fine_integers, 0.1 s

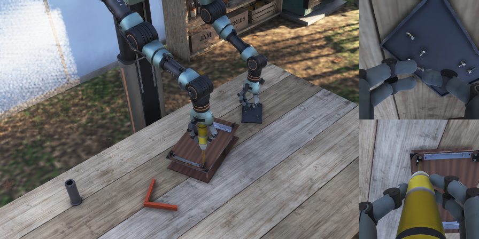R 627 -196 974, -1 2 -100, -93 -37 0, 24, tips 0 -21 145, 12 21 146, -12 20 146. L 434 241 789, -4 -18 -98, 100 -4 -4, 6, tips 0 12 129, 12 -11 131, -12 -11 130. Base. Camera 1531 -920 2012, -64 44 -63, 62 78 -8
62717,-19555,97438,-25898,17620,212,2392,0,-2059,14465,1151,2088,14610,-1151,1998,14630,43405,24086,78901,21811,21060,-2424,563,0,1199,12917,1152,-1080,13050,-1151,-1068,13046,0,0,0

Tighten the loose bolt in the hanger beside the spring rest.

62490,-19614,96432,-25888,17626,238,935,0,481,13247,1151,6,13822,-1151,-102,13747,43499,24050,78843,21820,21071,-2438,593,0,1142,12909,1151,-1091,13044,-1152,-1080,13039,-15,7,-2
